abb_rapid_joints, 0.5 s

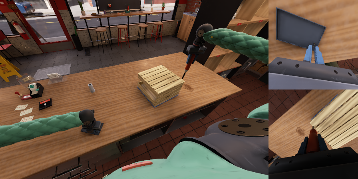R joints 38 90 -34 106 -89 93 -144, 606 -686 1125, -1 1 -100, 34 94 0, 30. L joints 66 47 -104 128 57 -77 -119, 489 130 795, -1 0 -100, -45 -90 0, 11. Torso joints 761. Base. Head -21 46. Camera 135 -34 1521, 64 -25 -72, -36 -93 0
T_ROB_R: MoveAbsJ [37.6,89.7,-34.3,105.6,-89.0,93.4,-144.1], vmax, fine, tool0;
T_ROB_R: g_MoveTo 30.4;
T_ROB_L: MoveAbsJ [65.7,46.8,-103.6,127.9,56.6,-76.7,-119.3], vmax, fine, tool0;
T_ROB_L: g_MoveTo 10.7;
Set_torso [761.1];
Set_base [0.0,0.0,0.0];
Set_head [-21.2,45.9];

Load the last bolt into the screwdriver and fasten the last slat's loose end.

T_ROB_R: MoveAbsJ [37.6,89.6,-34.3,105.8,-89.2,93.3,-143.8], vmax, fine, tool0;
T_ROB_R: g_MoveTo 21.4;
